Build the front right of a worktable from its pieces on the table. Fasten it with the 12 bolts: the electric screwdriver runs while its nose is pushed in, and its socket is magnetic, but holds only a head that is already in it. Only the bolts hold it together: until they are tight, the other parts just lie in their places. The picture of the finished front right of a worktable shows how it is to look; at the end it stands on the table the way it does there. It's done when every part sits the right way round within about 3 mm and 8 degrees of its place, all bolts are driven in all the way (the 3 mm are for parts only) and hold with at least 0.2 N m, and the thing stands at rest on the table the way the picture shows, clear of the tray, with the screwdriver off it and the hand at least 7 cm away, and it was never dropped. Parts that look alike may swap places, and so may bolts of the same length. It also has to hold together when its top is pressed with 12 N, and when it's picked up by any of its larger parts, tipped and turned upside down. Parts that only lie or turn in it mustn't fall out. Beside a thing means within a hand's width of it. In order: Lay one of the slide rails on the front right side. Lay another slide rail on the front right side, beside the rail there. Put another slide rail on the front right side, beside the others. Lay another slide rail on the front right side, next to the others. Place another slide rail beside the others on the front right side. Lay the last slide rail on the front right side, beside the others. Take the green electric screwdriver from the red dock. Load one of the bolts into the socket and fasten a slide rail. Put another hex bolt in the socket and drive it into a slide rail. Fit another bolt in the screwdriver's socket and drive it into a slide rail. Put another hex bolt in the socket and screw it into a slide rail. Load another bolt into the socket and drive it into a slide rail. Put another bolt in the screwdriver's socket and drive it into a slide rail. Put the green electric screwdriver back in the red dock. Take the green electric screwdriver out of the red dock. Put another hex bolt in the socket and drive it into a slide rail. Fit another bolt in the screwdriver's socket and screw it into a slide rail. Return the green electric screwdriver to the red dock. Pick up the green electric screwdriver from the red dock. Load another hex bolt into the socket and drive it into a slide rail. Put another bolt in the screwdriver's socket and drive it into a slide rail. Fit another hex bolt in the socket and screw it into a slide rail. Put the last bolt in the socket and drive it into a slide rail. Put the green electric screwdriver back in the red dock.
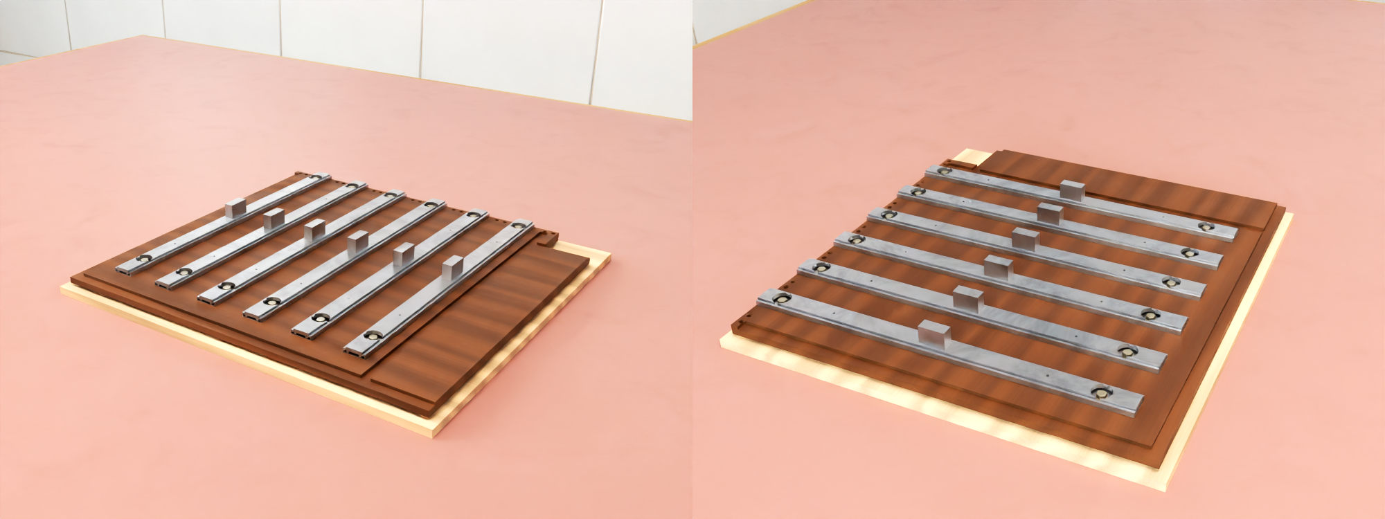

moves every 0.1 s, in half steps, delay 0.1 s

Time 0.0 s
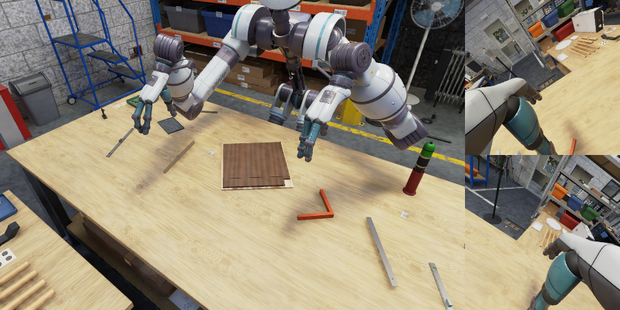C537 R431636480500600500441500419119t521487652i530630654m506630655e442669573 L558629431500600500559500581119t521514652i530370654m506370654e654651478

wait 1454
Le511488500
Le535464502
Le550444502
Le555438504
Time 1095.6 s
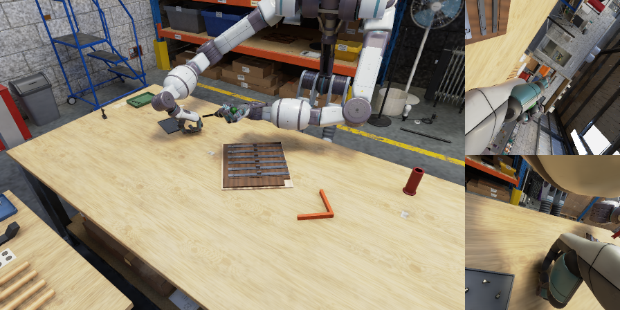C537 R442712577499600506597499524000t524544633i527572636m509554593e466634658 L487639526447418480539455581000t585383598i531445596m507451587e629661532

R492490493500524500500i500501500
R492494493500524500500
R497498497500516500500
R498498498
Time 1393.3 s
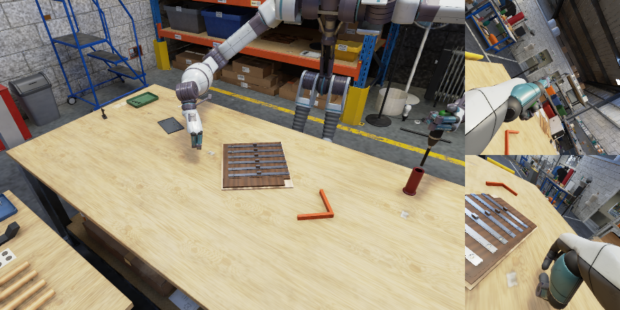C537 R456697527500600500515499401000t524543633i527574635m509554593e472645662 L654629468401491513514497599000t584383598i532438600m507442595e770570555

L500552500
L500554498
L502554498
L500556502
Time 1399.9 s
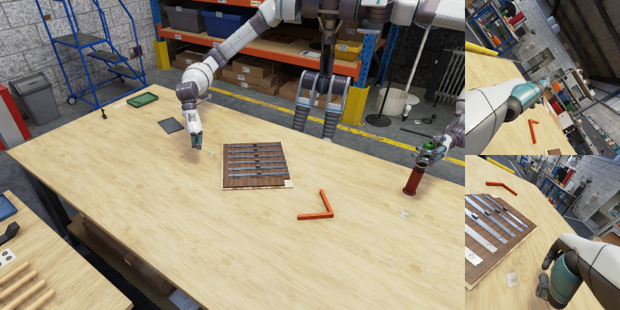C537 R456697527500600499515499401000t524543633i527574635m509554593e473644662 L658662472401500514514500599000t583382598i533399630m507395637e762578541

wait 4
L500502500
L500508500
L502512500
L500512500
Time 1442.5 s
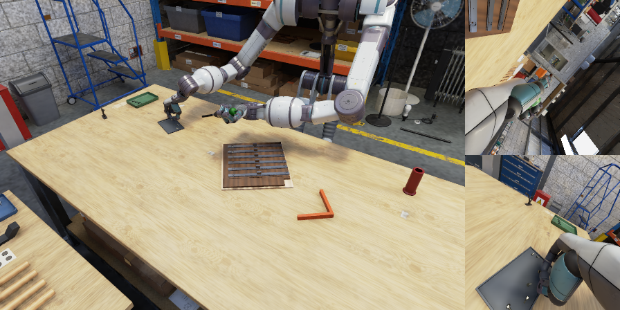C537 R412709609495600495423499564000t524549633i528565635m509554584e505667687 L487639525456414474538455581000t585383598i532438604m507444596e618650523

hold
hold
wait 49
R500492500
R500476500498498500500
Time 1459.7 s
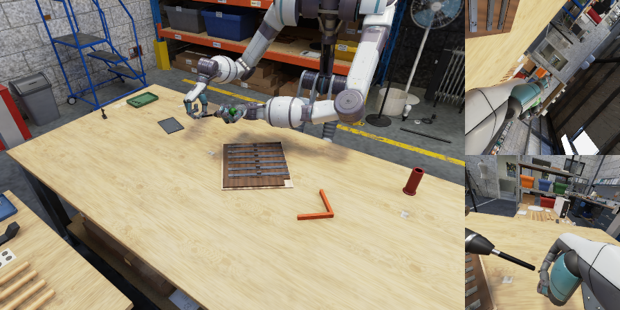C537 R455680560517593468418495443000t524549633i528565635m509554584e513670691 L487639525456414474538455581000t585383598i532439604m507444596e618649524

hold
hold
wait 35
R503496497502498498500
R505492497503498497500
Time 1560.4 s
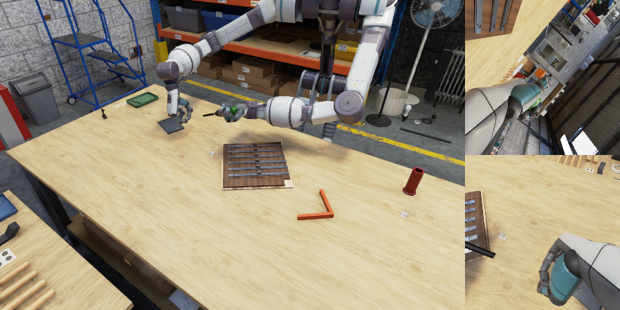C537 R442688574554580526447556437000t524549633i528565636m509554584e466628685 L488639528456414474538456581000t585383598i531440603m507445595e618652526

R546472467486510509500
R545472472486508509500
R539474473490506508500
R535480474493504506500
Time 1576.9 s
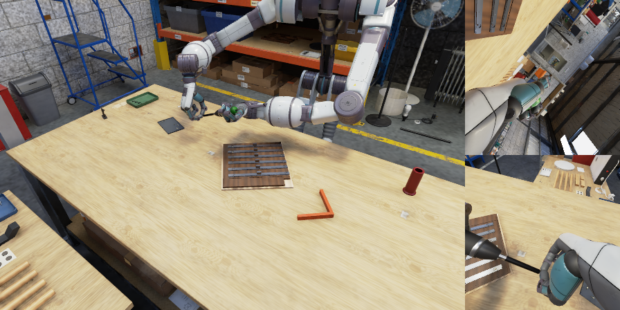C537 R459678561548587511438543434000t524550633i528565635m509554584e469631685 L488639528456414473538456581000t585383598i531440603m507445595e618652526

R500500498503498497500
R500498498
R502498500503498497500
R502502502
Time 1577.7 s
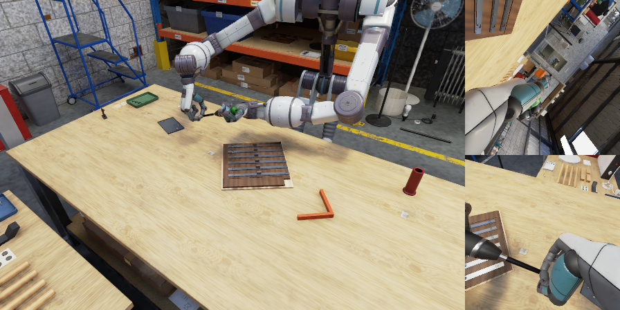C537 R459678561551585516441548435000t524550633i528565635m509554584e468632682 L488639528456414474538456581000t585383598i531440603m507445595e618652526

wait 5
R502498500
hold
R504498499
hold
hold
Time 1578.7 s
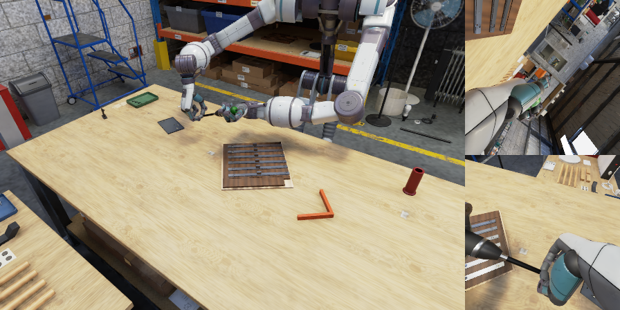C537 R460678560551585516441548435000t524550633i528565635m509554584e468632682 L488639528456414474538456581000t585383598i531440603m507445594e618652526

R498500500
R497500503
R493502506
R492504508
R492504508
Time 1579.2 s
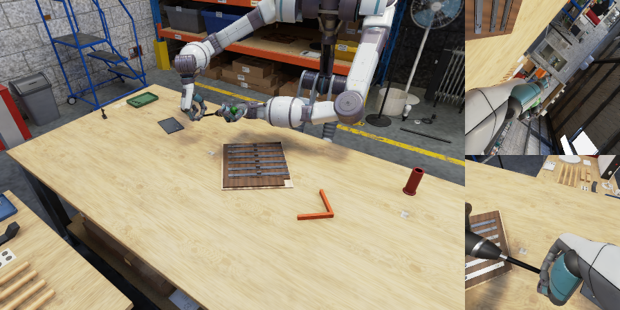C537 R459678561551585516441548435000t524550633i528565635m509554584e468631682 L488639528456414473538456581000t585383598i531440603m507445594e618652526

R491506506t500502499i500498499
R493506506
hold
hold
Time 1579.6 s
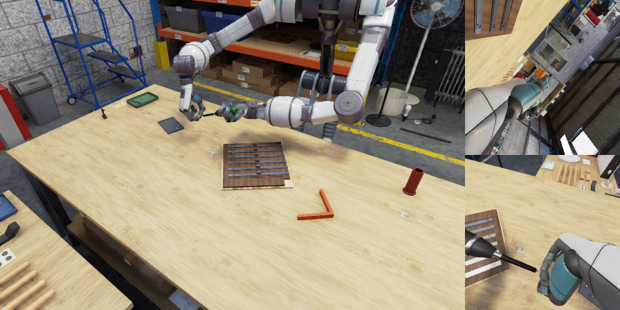C537 R457679562551585516441548435000t524550633i528564635m509554584e468631683 L488639528456414473538456581000t585383598i531440603m507445594e618652526

hold
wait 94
R498502502500498500500t500501499i500499500 L506498499498500498500e504492491
R493510506500496500500t500498500i499503500m500500503 L516498497494502493500
R501514496497490503500t500494500i499508500m500501505 L523498495490504490500
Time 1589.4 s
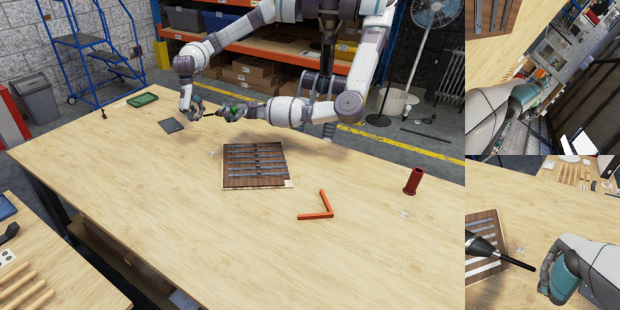C537 R457680563551585517442548434000t524550633i528564635m509554584e468631684 L489639528456414474537456582000t585383598i531440603m507445594e619652525

R527512474493482506500t500493501i499509501m500501506 L529502494487504488500
R547510453489472507500m499502504 L537502490483504487500
R553512441487468507500t500498500m499500503 L544504486480506484500
R552512439486466509500m500500502 L550504485477508480500e566464445
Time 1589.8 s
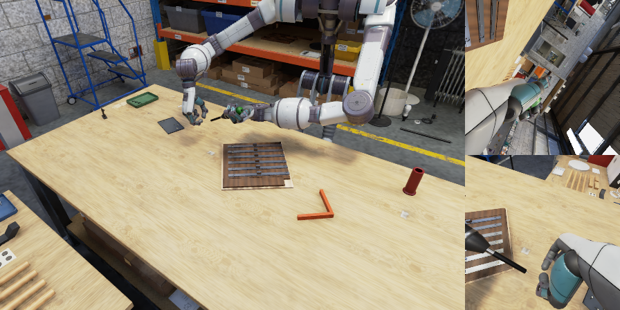C537 R461682558546587519449543425000t524543634i527573635m509555590e469634680 L494640527448416484536461585000t585383598i531440603m507445594e627649519

R553508441486466509500 L552502486477508479500
R553508441486466509500m500499502 L553500488477508479500
R554510441485464507500 L553500488475508481500e566452455
R556512440485464507500 L552500486475508481500
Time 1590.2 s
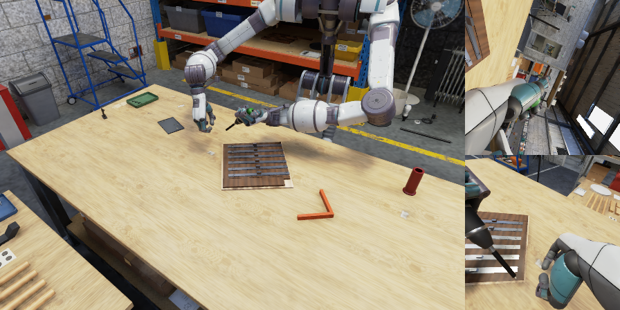C537 R472685545534592520468532411001t524543633i527574636m509555592e471640671 L504641525435424500535469588000t585383598i531440603m507445594e641641508

R554514441485466507500 L550502485475508481500
R555516443488466509500 L550504487475508479500
R555516443486466509500 L551502489475508479500e564442463
R555516445485466507500 L551500489477508479500
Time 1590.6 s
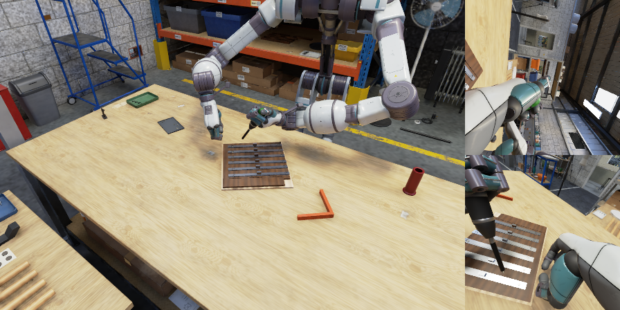C537 R483688532523595519492522403000t524543633i527574636m508554593e474646660 L515642523425436516536480591000t585383598i531440603m507445594e656631500

R554516449485466507500 L547502490477508479500
R552514448485466507500 L547504490475508479500
R550516446485466507500 L549502489475508479500e559438479
R549518446485466507500 L550502487475508479500
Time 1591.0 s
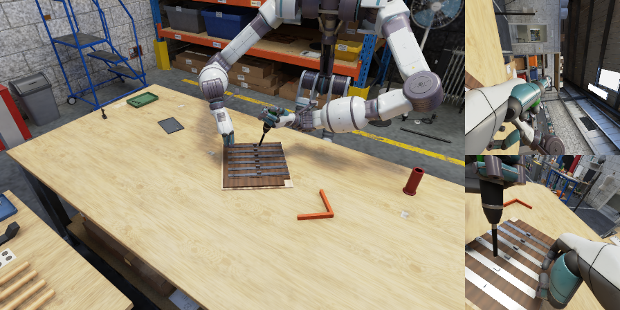C537 R494692520513598514516511402000t524543633i527574636m508554593e477650650 L525644522417452530539490592000t585383598i531440603m507445594e669619494

R552516448486466509500 L551500489475508479500
R553516451486466509500 L547506492477508480500
R553514451485466507500 L538514494480506484500e539458493
R544514459489472506500 L523524495487506488500
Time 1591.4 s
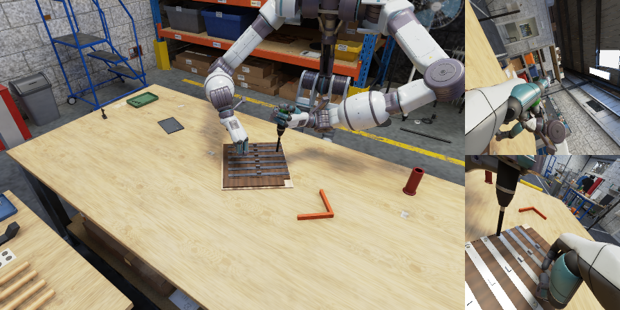C537 R505695508504600506540504409000t524543633i527574636m508554593e481653639 L536646520413471540543499591000t585383598i531440603m507445594e682608491

R530512469493480504500 L507528496
R518508480494488501500 L500520498
L498510500498500498500
R502498500
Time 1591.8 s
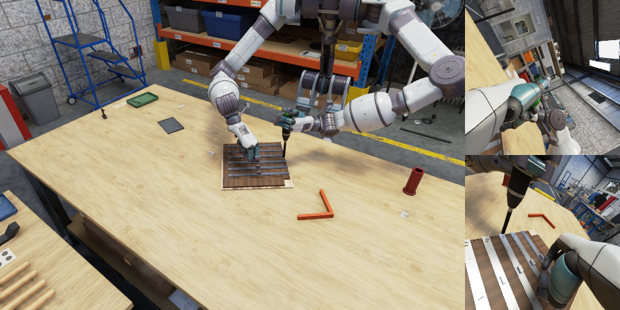C537 R512698501500600500555500416000t524543633i527574636m508554593e484655632 L539651519413477544545502589000t585383598i531440603m507445594e684606491

hold
L500498502497500497500
hold
hold
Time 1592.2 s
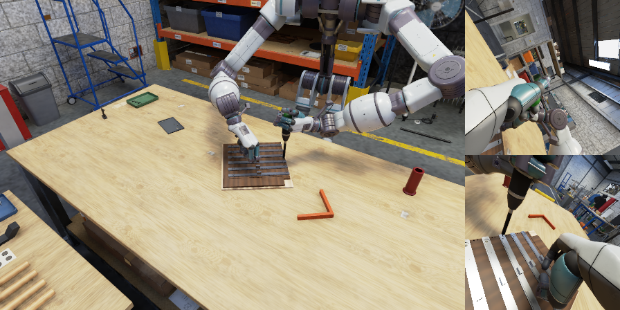C537 R512698501500600499555499416000t524543633i527574636m508554593e484655632 L539652520413478544545503589000t585383598i531440603m507445594e684606491

hold
hold
hold
hold
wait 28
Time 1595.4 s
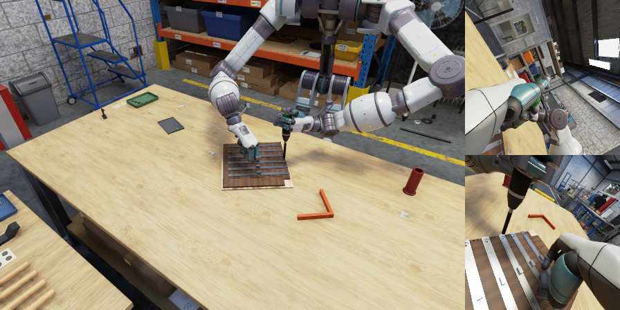C537 R512698501500600499555499416000t524543633i527574636m508554593e484655632 L539652519413478544545503589000t585383598i531440603m507445594e684606491

hold
hold
hold
hold
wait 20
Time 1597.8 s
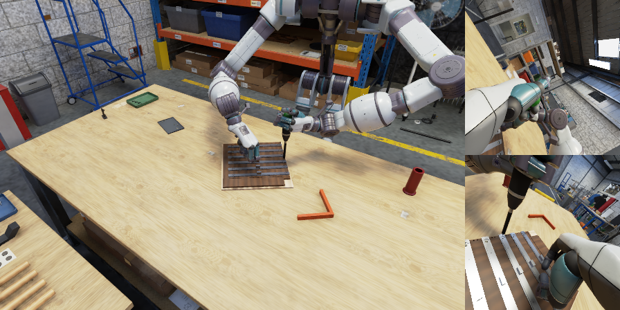C537 R512698501500600499555499416000t524543633i527574636m508554593e484655632 L539652519413478544545503589000t585383598i531440603m507445594e684606491

hold
hold
hold
hold
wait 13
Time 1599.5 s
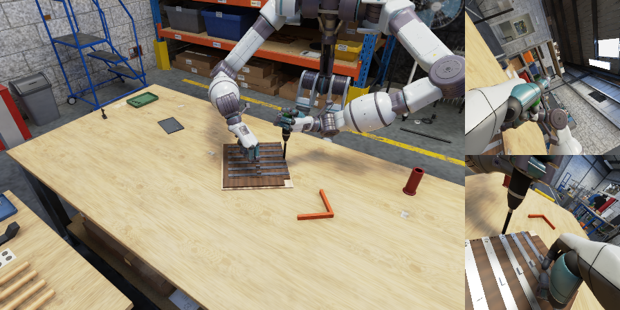C537 R512698501500600499555499416000t524543633i527574636m508554593e484655632 L539652519413478544545503589000t585383598i531440603m507445594e684606491

hold
hold
hold
hold
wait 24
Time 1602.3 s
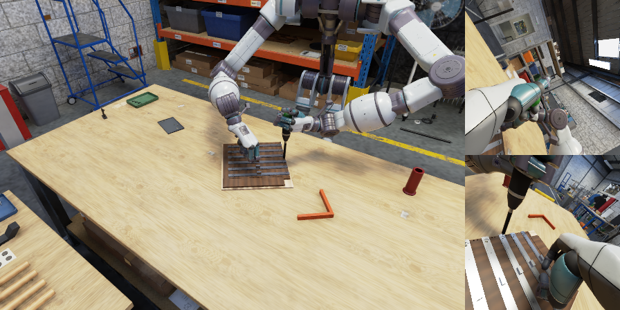C537 R512698501500600499555499416000t524543633i527574636m508554593e484655632 L539652519413478544545503589000t585383598i531440603m507445594e684606491

hold
hold
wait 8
L498502500
L496508499
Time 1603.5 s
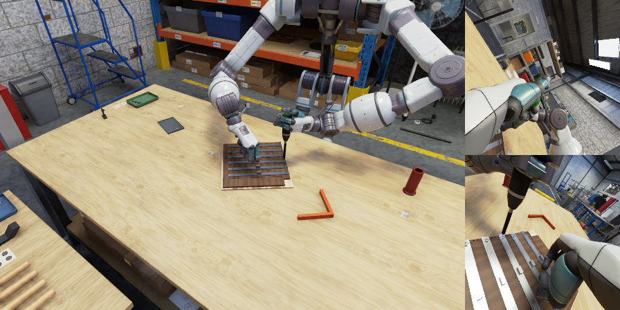C537 R512698501500600499555499416000t524543633i527574636m508554593e484655632 L539652519413478544545503589000t585383598i531440603m507445594e684606491

L494512499
L496510501
L498506502
hold
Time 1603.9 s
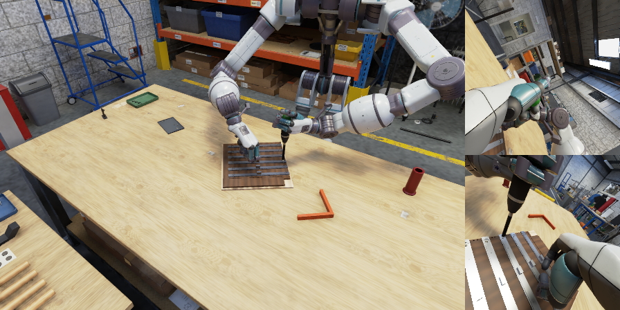C537 R512698501500600499555499416000t524543633i527574636m508554593e484655632 L538654519413478544545503589000t585383598i531440603m507445594e683608491

L498498502
L499498504e493498497
L497500505
L497500505
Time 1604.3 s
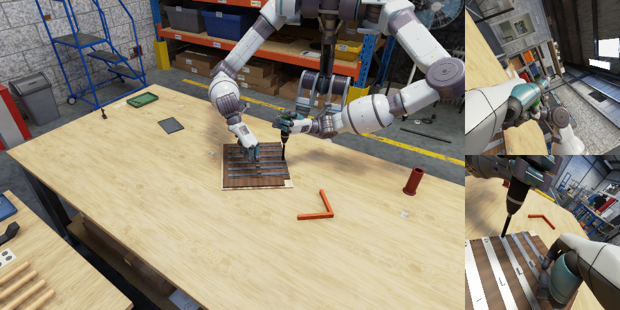C537 R512698501500600499555499416000t524543633i527574636m508554593e484655632 L537654520413478544545503589000t585383598i531440603m507445594e682608491

L499498504
hold
hold
hold
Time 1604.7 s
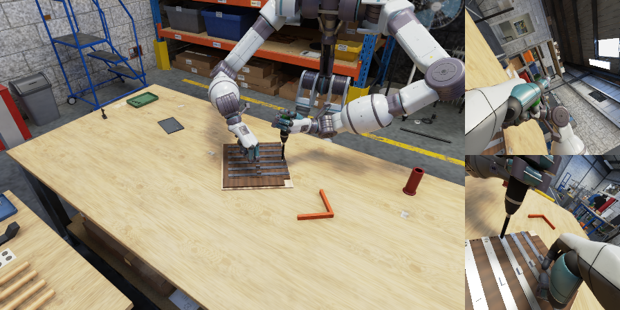C537 R512698501500600499555499416000t524543633i527574636m508554593e484655632 L537654521413478544545503589000t585383598i531440603m507445594e682608491

L500498500
L502496498
L501492496
L501492494
L501492494
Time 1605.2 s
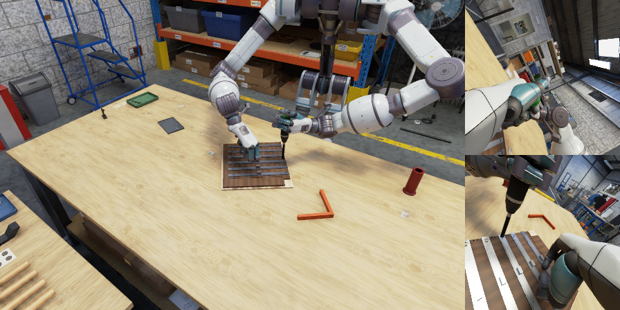C537 R512698501500600499555499416000t524543633i527574636m508554593e484655632 L537654520413478544545503589000t585383598i531440603m507445594e682608491

L502490498
L500490500
hold
hold
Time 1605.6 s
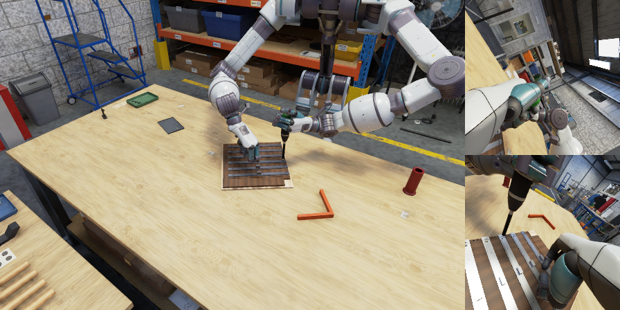C537 R512698501500600499555499416000t524543633i527574636m508554593e484655632 L537652519413478544545503589000t585383598i531440603m507445594e683607491

hold
hold
hold
hold
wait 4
